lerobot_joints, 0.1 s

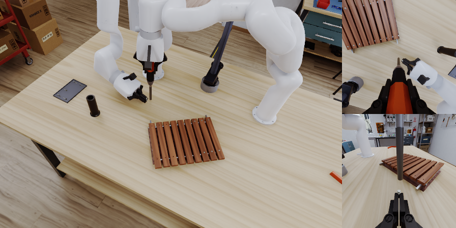R joints -34 13 3 156 62 78 -168, 321 -251 79, 10 95 -29, 99 -12 -3, 2. L joints 51 26 17 72 -7 83 -89, 330 -204 296, -1 0 -100, 40 -92 0, 30. Camera 958 135 887, -59 -21 -78, -42 90 8
{"right_j1.pos": -33.8, "right_j2.pos": 13.0, "right_j3.pos": 3.0, "right_j4.pos": 155.6, "right_j5.pos": 62.5, "right_j6.pos": 77.8, "right_j7.pos": -167.6, "right_grip.pos": 2, "left_j1.pos": 51.4, "left_j2.pos": 26.1, "left_j3.pos": 16.5, "left_j4.pos": 72.1, "left_j5.pos": -6.8, "left_j6.pos": 82.6, "left_j7.pos": -89.2, "left_grip.pos": 34}

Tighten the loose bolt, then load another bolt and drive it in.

{"right_j1.pos": -31.9, "right_j2.pos": 12.8, "right_j3.pos": 5.2, "right_j4.pos": 156.9, "right_j5.pos": 66.4, "right_j6.pos": 76.3, "right_j7.pos": -169.6, "right_grip.pos": 0, "left_j1.pos": 51.3, "left_j2.pos": 25.9, "left_j3.pos": 16.5, "left_j4.pos": 72.0, "left_j5.pos": -6.7, "left_j6.pos": 82.8, "left_j7.pos": -89.3, "left_grip.pos": 0}
